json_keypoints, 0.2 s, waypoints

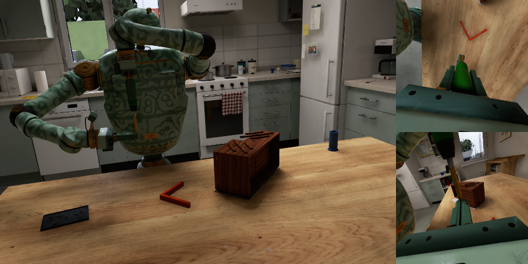R 432 -64 242, -1 100 -6, 100 1 0, 1. L 432 -55 385, 0 0 -100, 100 0 0, 35. Base. Camera 1479 -29 538, -94 18 -28, 20 98 -7
{"right": {"points": [432.8, -183.8, 249.3, 421.3, -64.1, 242.2, 442.4, -64.0, 242.2]}, "left": {"points": [432.8, -55.3, 504.9, 459.6, -54.9, 384.8, 405.1, -55.0, 385.0]}, "base": [0.0, 0.0, 0.000]}

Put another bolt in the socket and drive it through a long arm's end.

{"right": {"points": [432.6, -183.5, 249.8, 421.6, -63.8, 243.3, 441.8, -63.6, 243.3]}, "left": {"points": [432.9, -55.3, 503.8, 454.6, -55.1, 383.7, 410.1, -55.2, 383.9]}}
